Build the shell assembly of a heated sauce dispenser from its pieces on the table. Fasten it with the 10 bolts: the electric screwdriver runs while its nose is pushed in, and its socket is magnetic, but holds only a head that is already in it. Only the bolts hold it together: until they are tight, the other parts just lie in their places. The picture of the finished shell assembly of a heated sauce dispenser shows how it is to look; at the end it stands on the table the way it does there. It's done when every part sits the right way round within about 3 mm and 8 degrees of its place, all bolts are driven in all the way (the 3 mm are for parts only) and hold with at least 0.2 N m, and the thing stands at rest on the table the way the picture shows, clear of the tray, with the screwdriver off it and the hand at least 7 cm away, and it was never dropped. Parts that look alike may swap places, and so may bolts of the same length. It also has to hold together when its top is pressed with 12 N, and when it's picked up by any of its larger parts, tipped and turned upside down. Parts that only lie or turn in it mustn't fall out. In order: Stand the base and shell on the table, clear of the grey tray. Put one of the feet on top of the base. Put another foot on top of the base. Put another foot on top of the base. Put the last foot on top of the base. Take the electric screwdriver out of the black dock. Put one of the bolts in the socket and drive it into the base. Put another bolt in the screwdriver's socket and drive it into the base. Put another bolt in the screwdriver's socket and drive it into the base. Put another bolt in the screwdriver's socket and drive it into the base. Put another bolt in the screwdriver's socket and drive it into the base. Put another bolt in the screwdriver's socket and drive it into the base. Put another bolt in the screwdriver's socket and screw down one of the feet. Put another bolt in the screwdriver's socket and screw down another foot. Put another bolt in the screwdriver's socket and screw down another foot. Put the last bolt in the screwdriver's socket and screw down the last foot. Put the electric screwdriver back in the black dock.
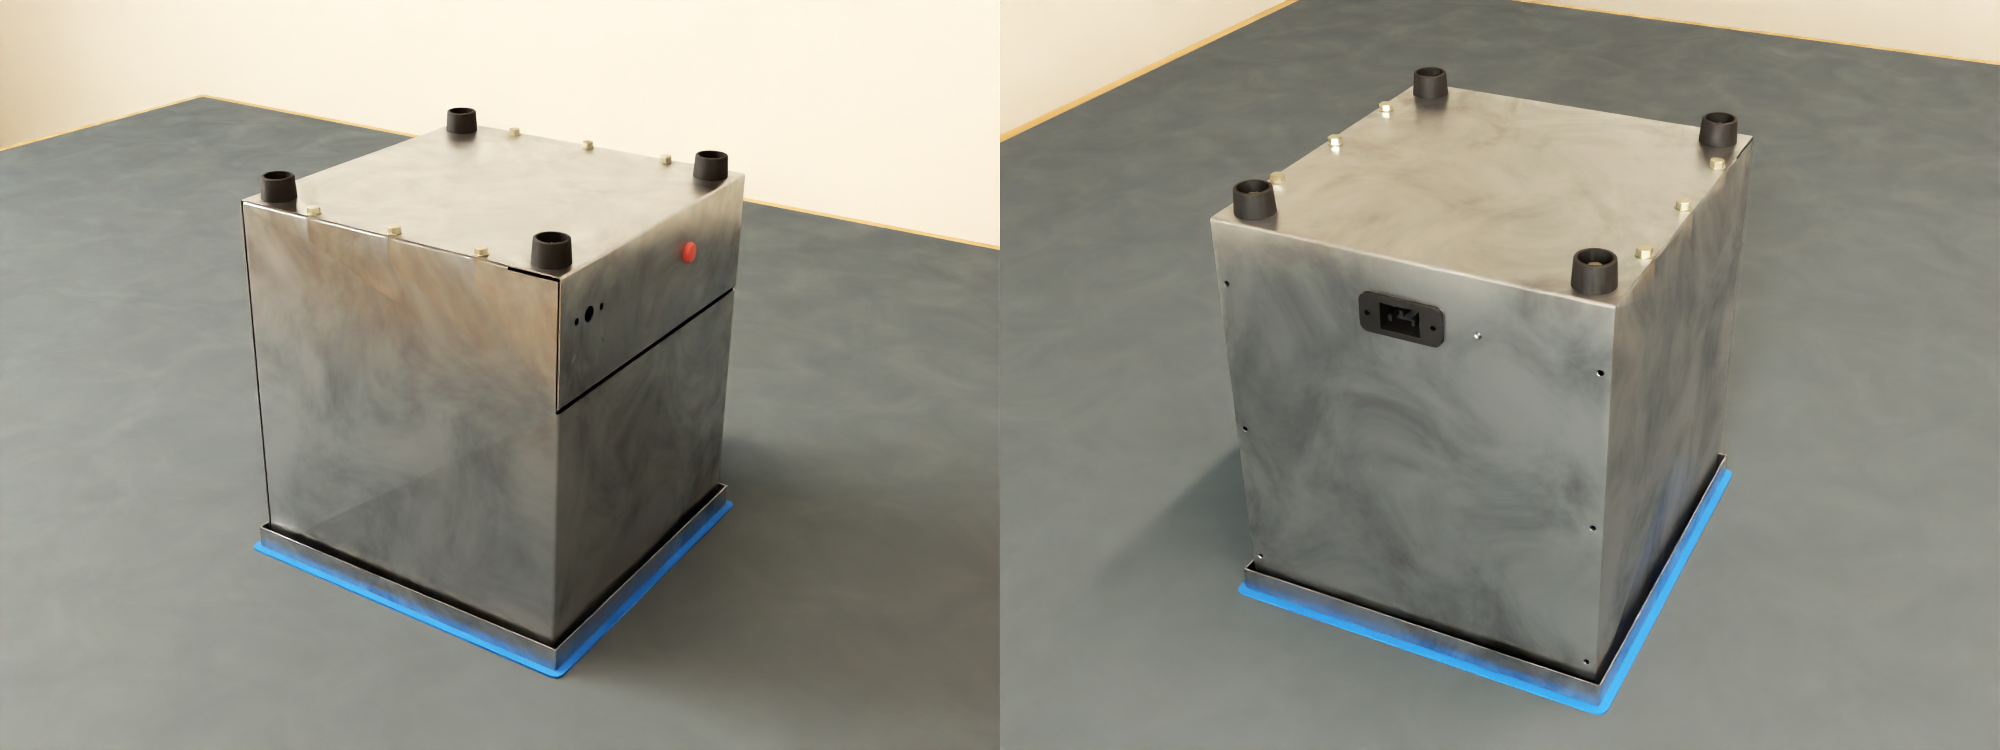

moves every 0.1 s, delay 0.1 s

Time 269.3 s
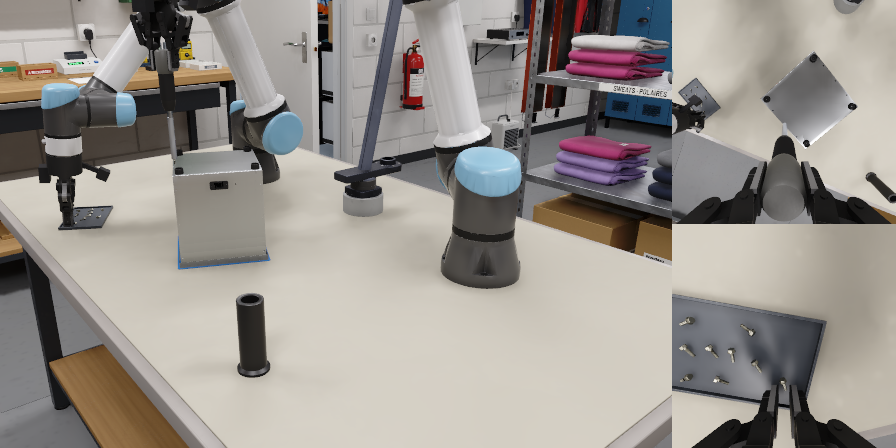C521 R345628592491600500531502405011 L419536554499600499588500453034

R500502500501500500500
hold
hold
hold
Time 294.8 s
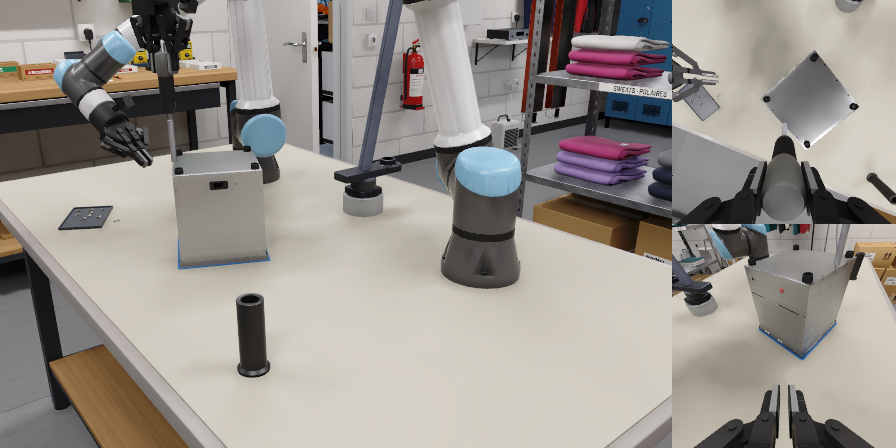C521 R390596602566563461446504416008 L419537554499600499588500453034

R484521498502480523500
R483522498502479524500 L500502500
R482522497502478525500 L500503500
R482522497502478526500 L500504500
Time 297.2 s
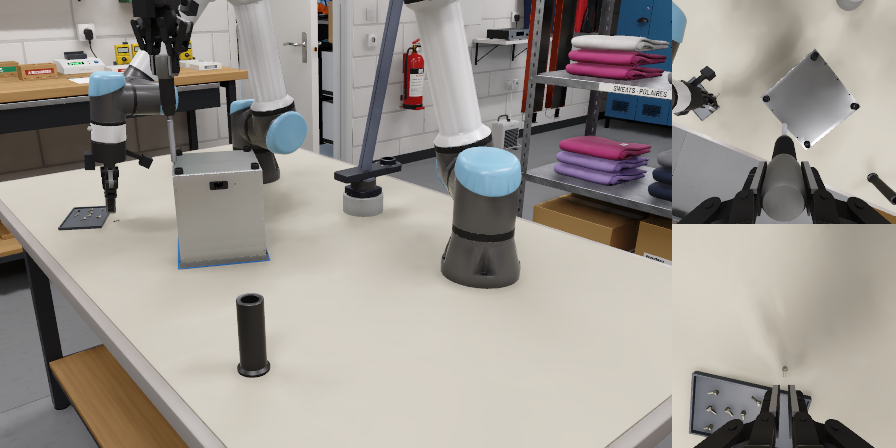C521 R368623599491600499537503407008 L419538554499600498588500453034

hold
hold
hold
hold
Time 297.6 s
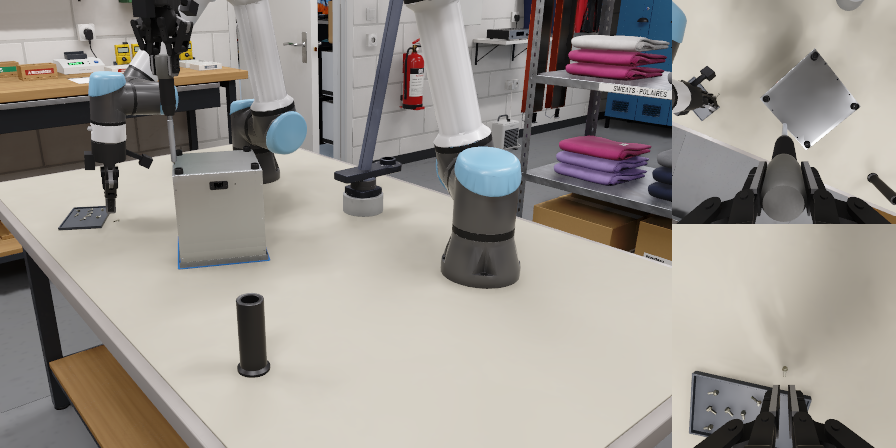C521 R368623599491600499537503407008 L419538554499600498588500453034

hold
hold
L500510500
hold
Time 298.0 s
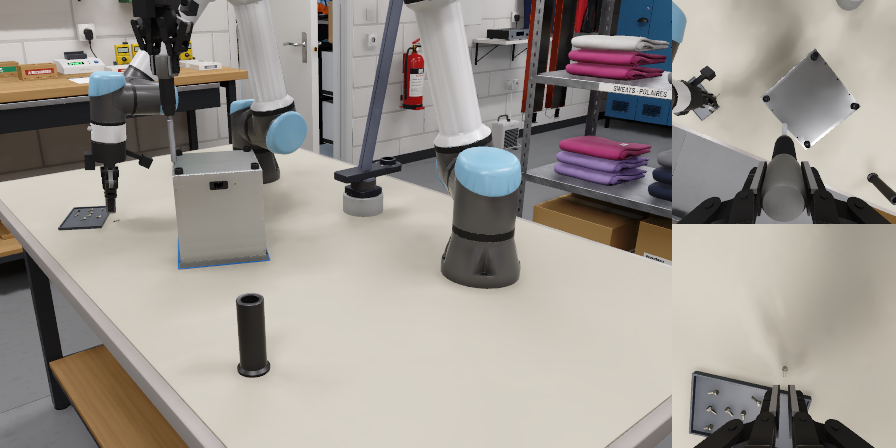C521 R368623599491600499537503407008 L419538554499600498588500453034

hold
hold
hold
hold
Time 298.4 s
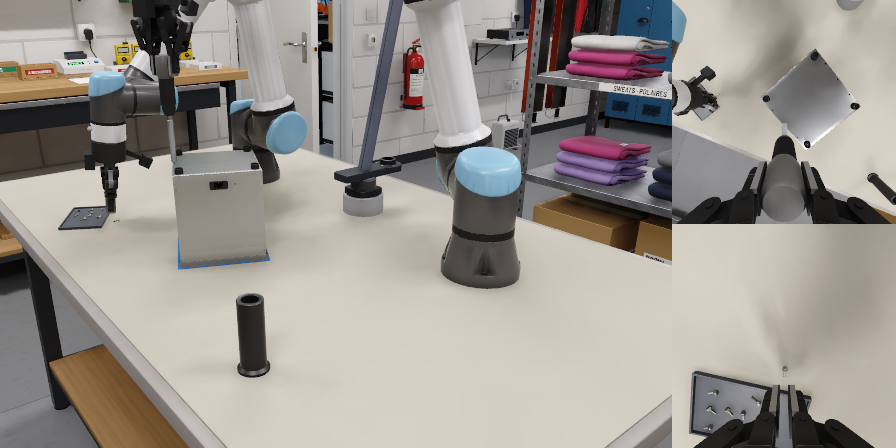C521 R368623599491600499537503407008 L419538554499600498588500453034

hold
hold
hold
hold
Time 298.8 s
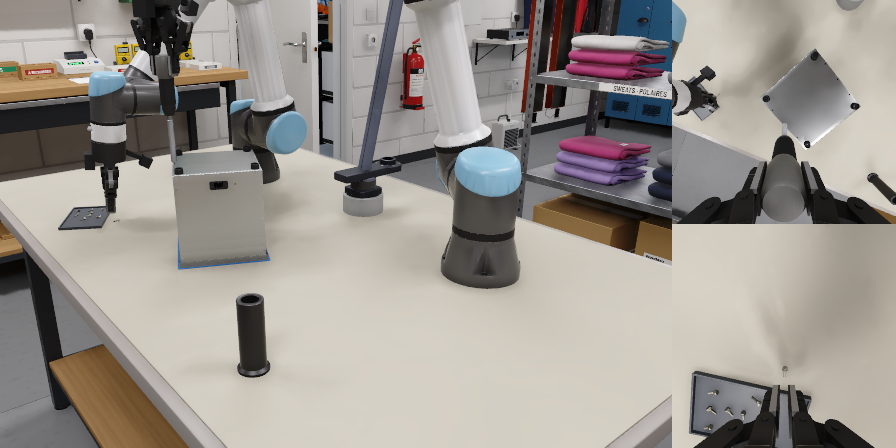C521 R368623599491600499537503407008 L419538554499600498588500453034

hold
L500511501
hold
L500511500
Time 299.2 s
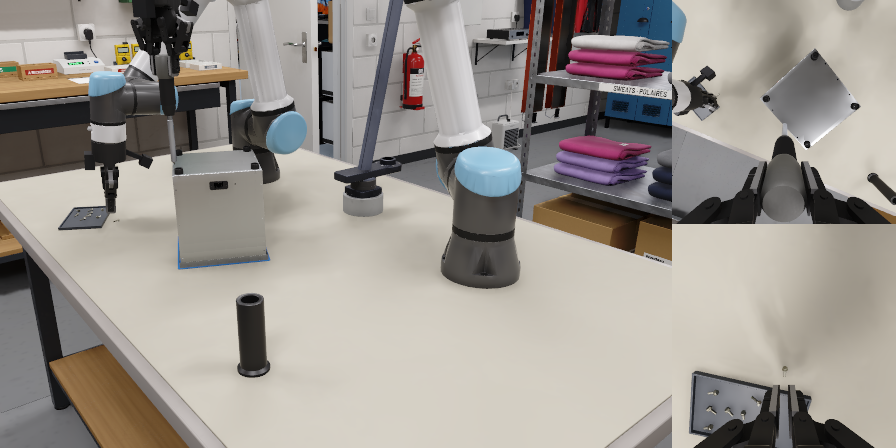C521 R368623599491600499537503407008 L419538554499600498588500453034

hold
hold
hold
hold
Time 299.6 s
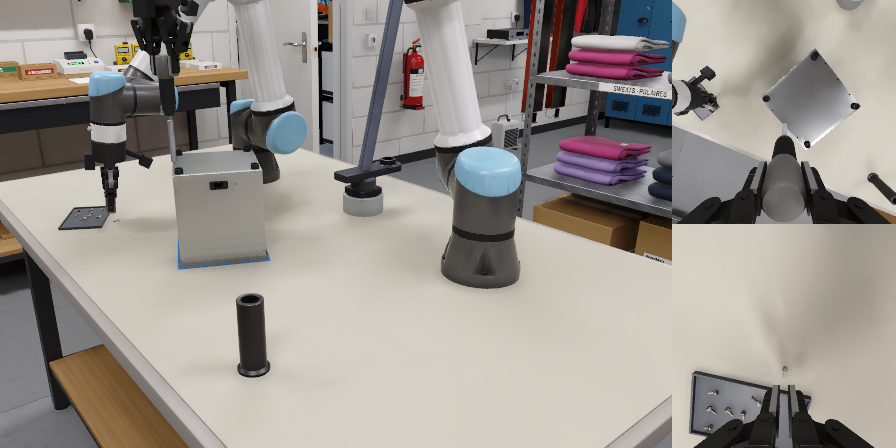C521 R368623599491600499537503407008 L419538554499600498588500453034

hold
hold
hold
hold
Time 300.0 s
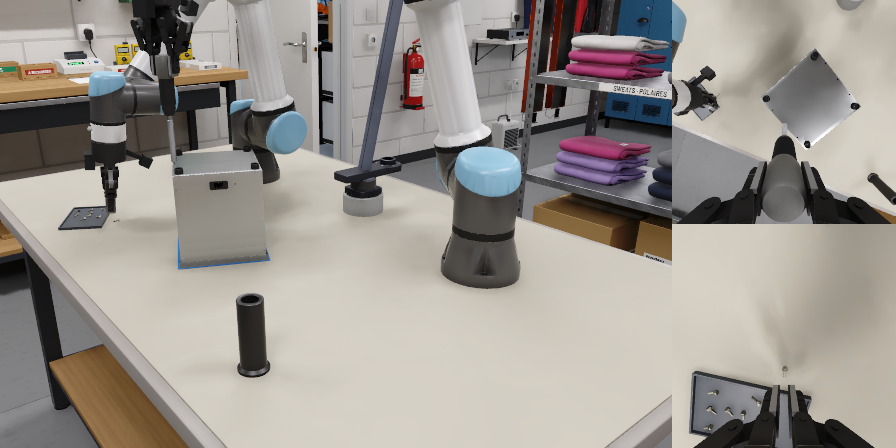C521 R368623599491600499537503407008 L419538554499600498588500453034

hold
hold
L500512500
hold
